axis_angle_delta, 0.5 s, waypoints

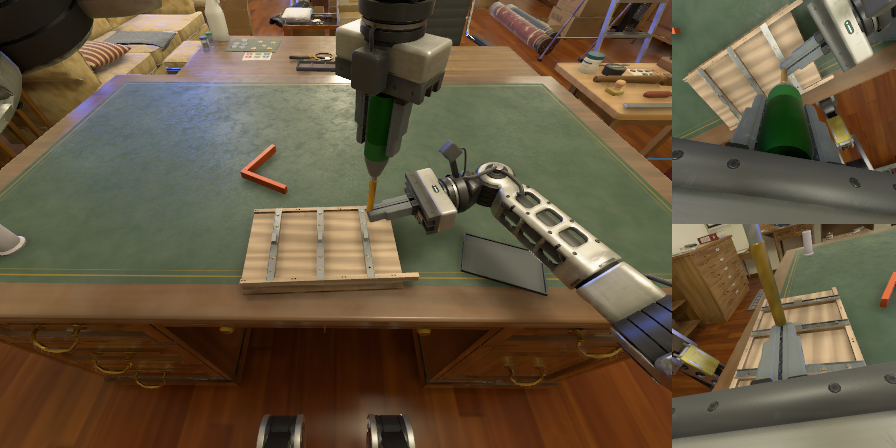R 445 -68 103, -17 97 -16, 98 18 -1, 1. L 442 -57 254, 1 0 -100, -65 -76 0, 37. Base. Head 0 50. Camera 117 0 464, 64 0 -77, 0 -100 0

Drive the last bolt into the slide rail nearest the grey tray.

right position: -0.1 0.0 0.0; gripper: 0.0
left position: -0.1 0.0 0.2; rotation: 0.00 -0.01 1.00 21.4; gripper: 0.0
